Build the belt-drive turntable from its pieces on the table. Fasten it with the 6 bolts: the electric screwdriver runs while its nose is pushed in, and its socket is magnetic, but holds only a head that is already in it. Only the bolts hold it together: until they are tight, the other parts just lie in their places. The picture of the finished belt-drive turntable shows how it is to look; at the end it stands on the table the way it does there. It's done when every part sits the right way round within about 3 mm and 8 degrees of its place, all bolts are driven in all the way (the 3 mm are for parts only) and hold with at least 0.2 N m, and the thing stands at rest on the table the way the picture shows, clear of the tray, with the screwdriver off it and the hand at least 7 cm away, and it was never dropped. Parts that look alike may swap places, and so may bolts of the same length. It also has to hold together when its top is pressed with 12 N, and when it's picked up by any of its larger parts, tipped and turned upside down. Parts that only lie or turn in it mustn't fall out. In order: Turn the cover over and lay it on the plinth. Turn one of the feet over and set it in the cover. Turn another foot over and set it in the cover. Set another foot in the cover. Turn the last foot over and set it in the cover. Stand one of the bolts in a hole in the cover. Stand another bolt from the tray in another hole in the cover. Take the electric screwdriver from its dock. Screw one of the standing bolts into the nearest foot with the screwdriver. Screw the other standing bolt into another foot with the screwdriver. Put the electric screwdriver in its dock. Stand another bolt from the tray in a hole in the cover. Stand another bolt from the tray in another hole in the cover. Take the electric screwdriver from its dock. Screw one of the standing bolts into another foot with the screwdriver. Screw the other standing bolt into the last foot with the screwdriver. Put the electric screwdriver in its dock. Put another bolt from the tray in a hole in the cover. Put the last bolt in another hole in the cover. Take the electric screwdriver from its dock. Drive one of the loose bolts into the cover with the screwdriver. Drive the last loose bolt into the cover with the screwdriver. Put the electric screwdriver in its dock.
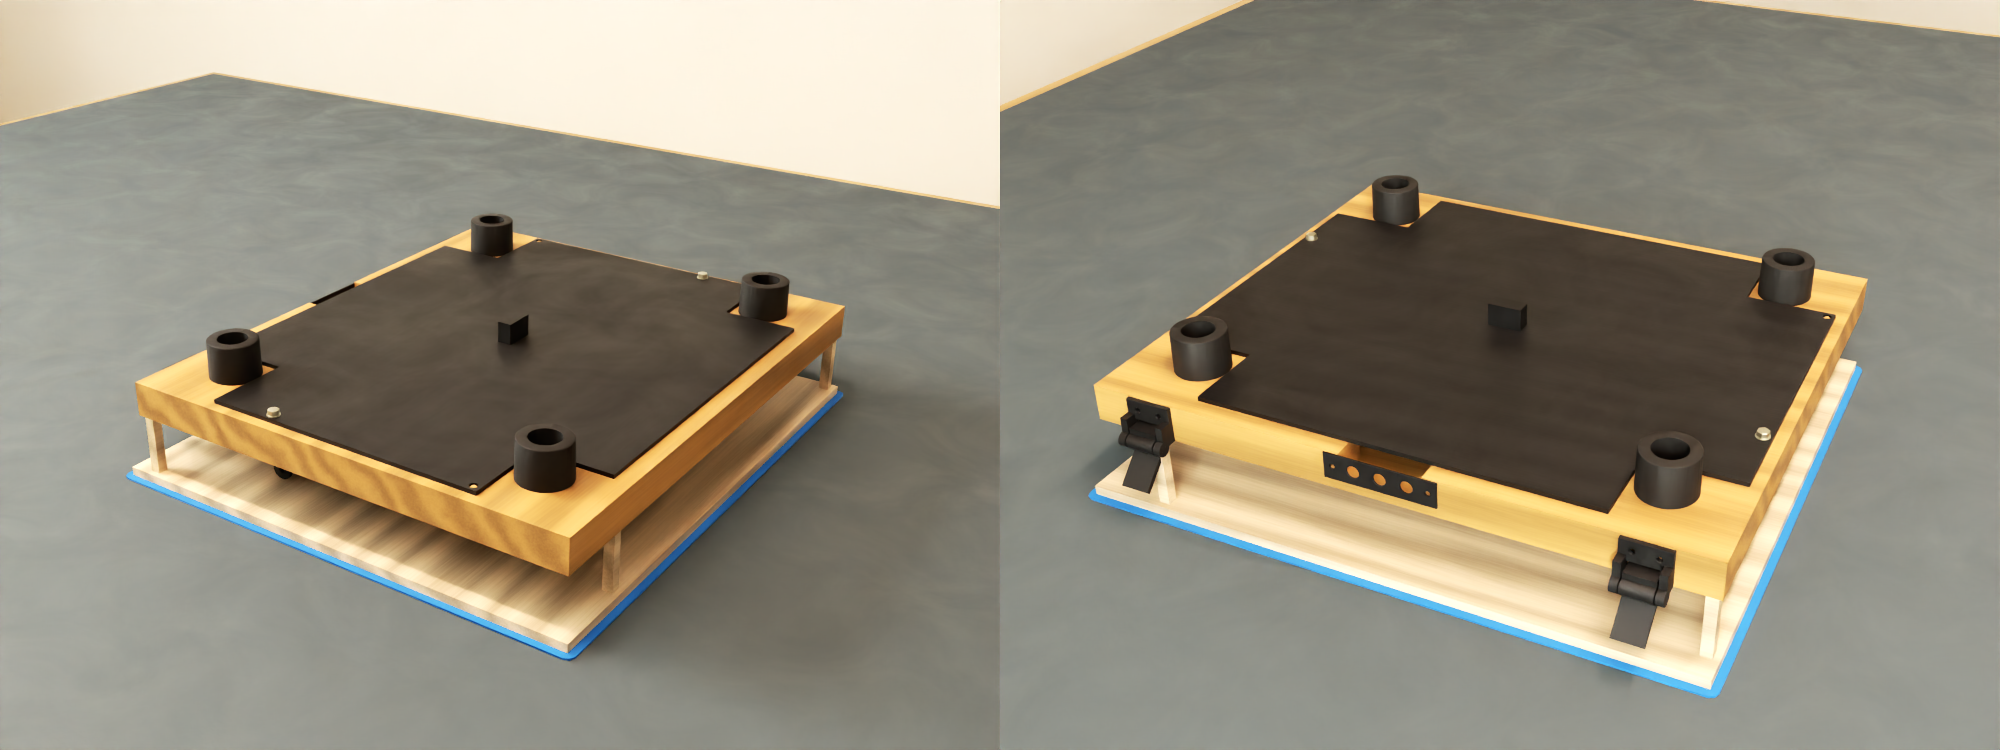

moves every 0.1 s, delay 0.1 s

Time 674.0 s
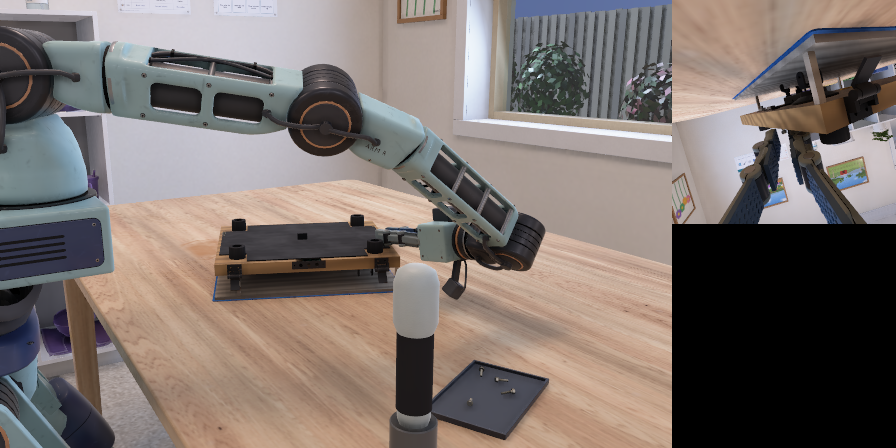C513 R525572533440516578421501439013e498511454

hold
hold
hold
hold
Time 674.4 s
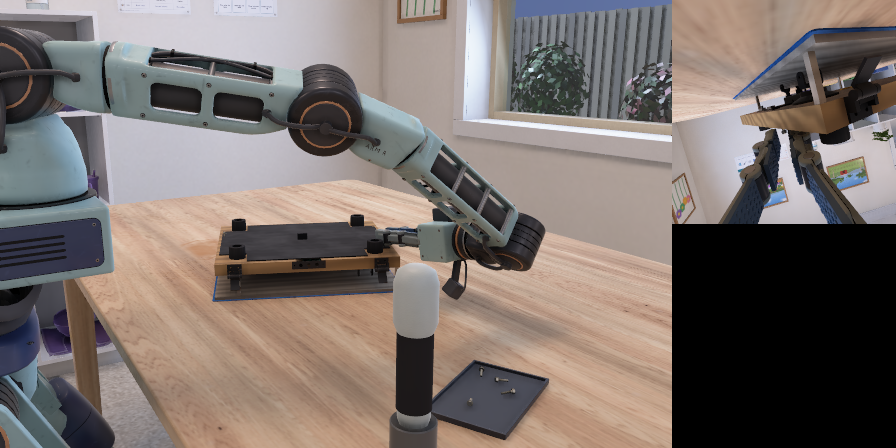C513 R525572533440516578421501439013e498511454

hold
hold
hold
hold
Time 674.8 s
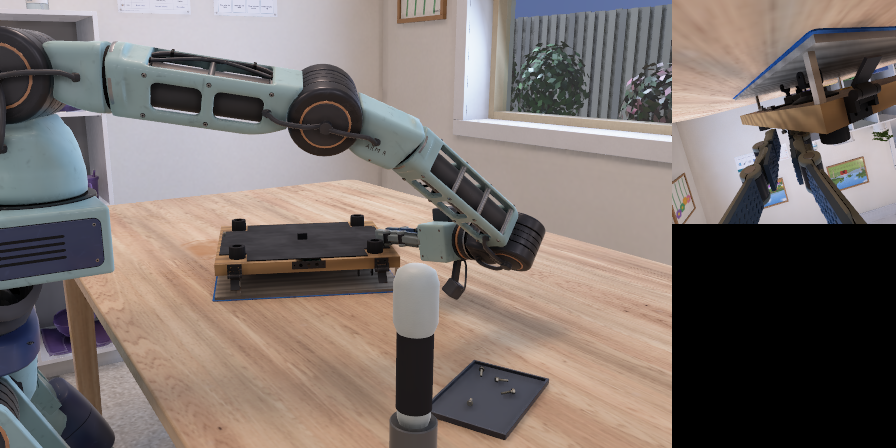C513 R525572533440516578421501439013e498511454

hold
hold
hold
hold
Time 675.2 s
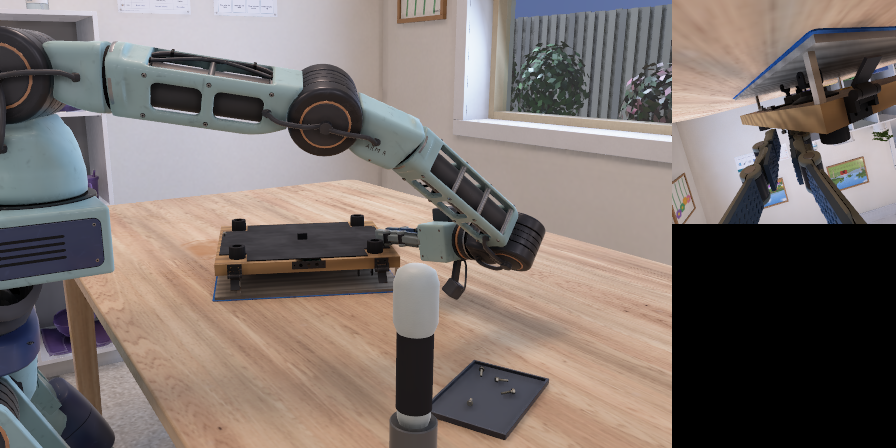C513 R525572533440516578421501439013e498511454

hold
hold
hold
hold
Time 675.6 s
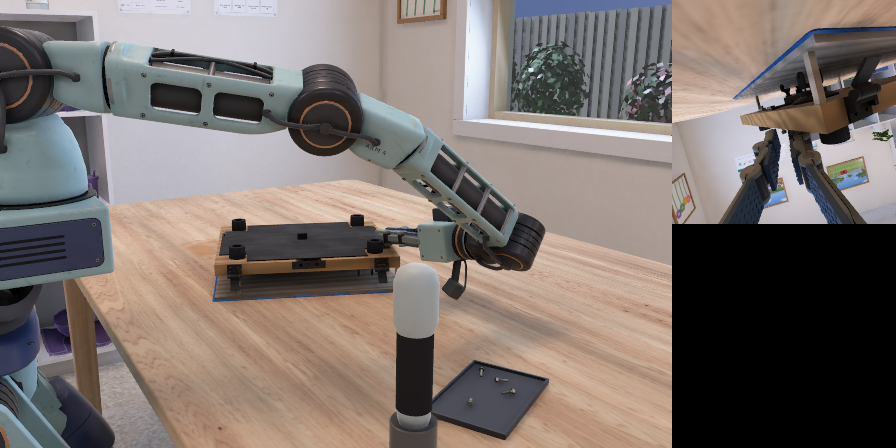C513 R525572533440516578421501439013e498511454

hold
hold
hold
hold
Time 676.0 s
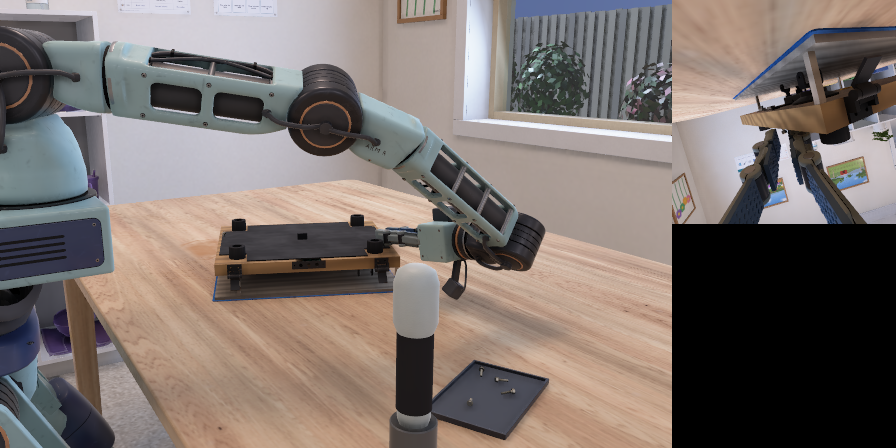C513 R525572533440516578421501439013e498511454

hold
hold
hold
hold
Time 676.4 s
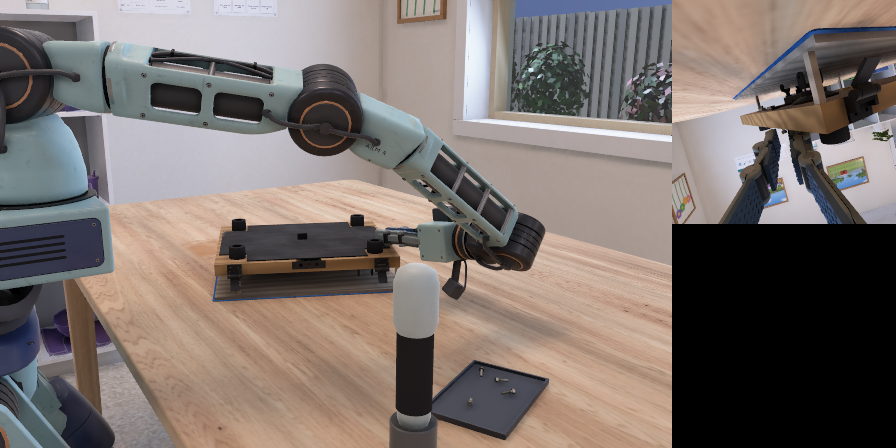C513 R525572533440516578421501439013e498511454

hold
hold
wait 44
R499498500499500500540
R499490500499500500540
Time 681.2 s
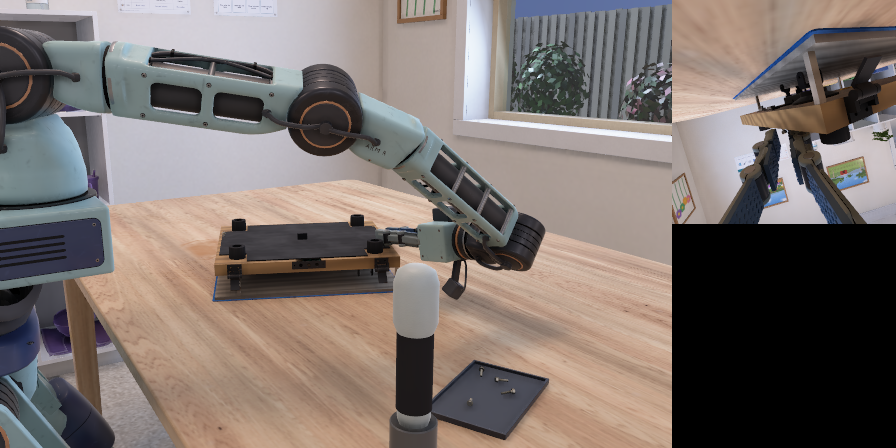C513 R525572533440516578421501439013e498511454

R500478500500500499540
R499468497500499499528
R499462491499499498500
R500458483498499496500
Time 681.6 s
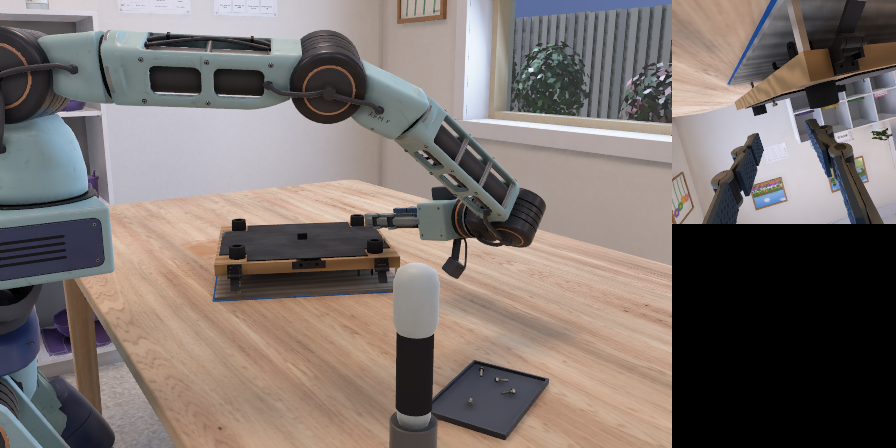C513 R525562532440517578421501439055e499501452

R500458476498499494500
R499459469497499492500
R498463464496498491500
R498467458496497489500
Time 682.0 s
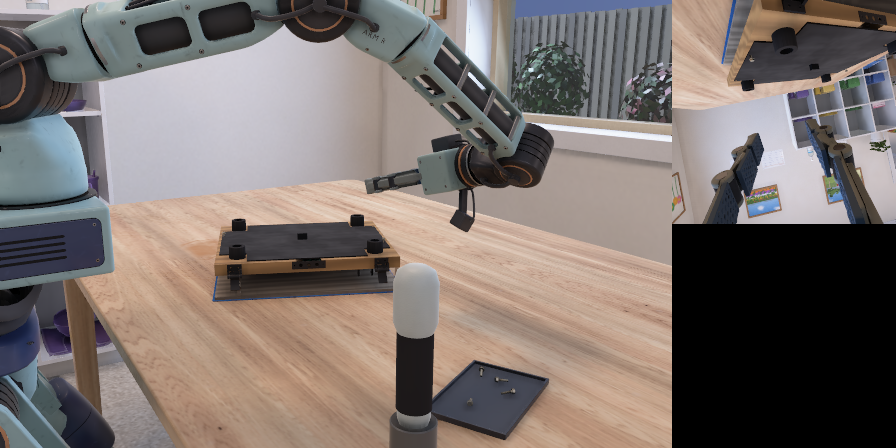C513 R524544521442527577422507438056e496478445

R498473454495497488500
R498479452495496488500
R498482451495495488500
R498485449494495488500
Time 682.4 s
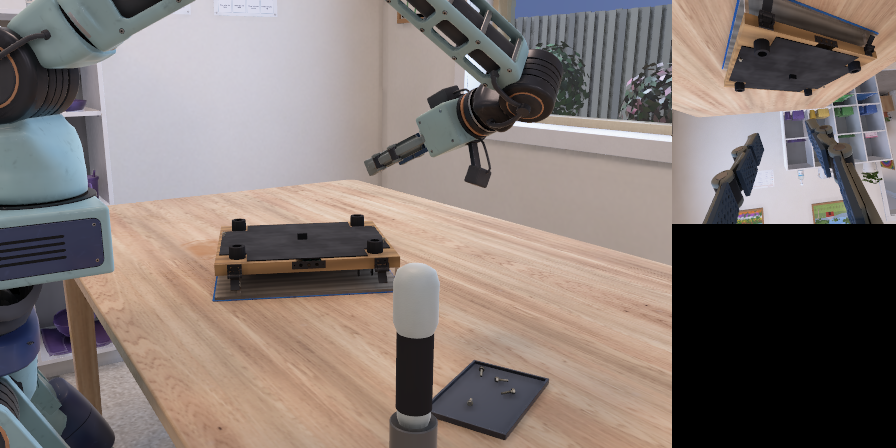C513 R523532501445543572426517434056e488458436

R498487447494495487500
R499492447494495487500
R499496447493495488500
R498498446493494488500
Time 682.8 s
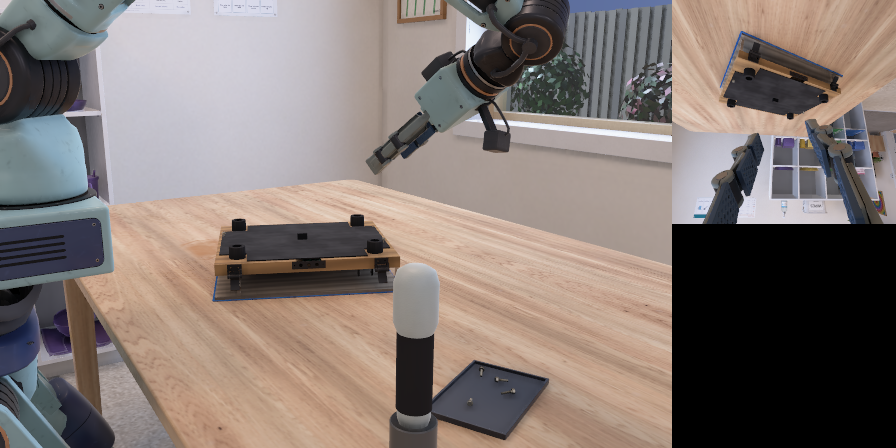C513 R523528477451559564435524428056e480445430

R496499447493494488500
R497499447493494488500
R498499448493494488500
R497500448492493488500
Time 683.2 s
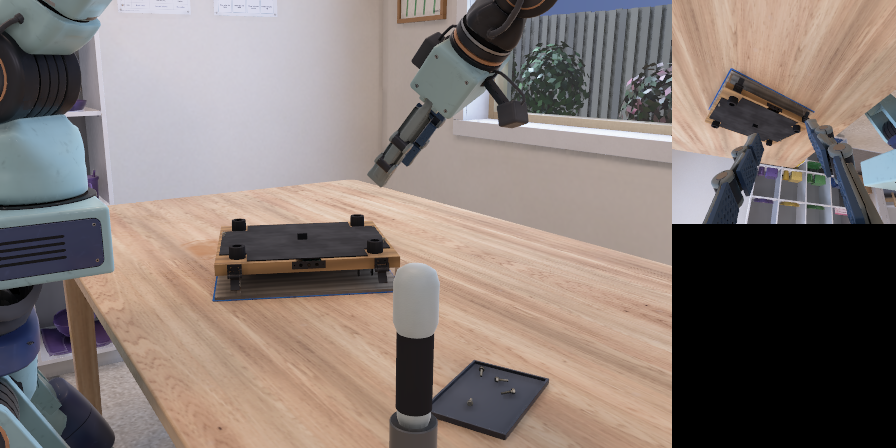C513 R521527454459574554446528421056e471437425

R496500450492493489500
R498499448492493489500
R500498447492493489500
R499497445491493489500
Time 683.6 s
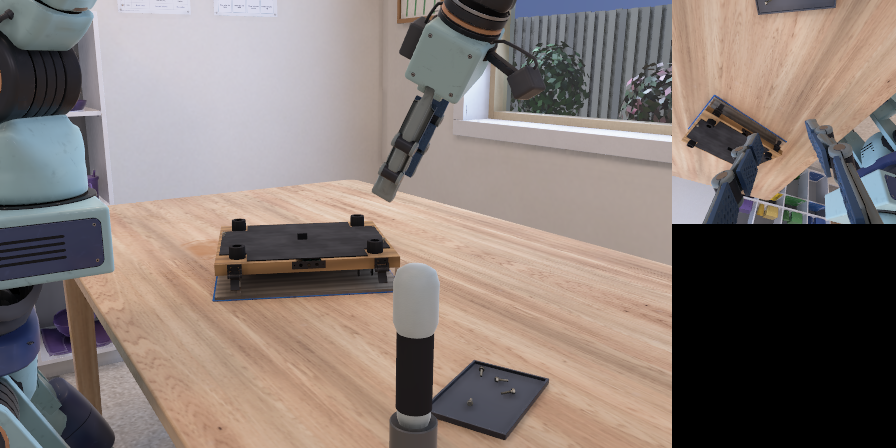C513 R520526431469586541459527413056e464431422

R498498445491493490500
R497497448491492490500
R496497450491492490500
R496496449490492490500
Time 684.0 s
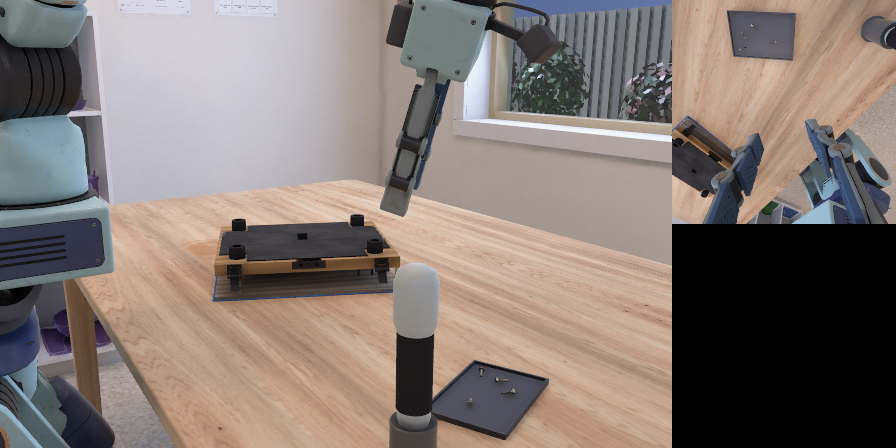C513 R519525408479594526473521406056e458428419

R497497450491493491500
R498499450491493491500
R497500452491493492500e488496492
R498499458491493493500
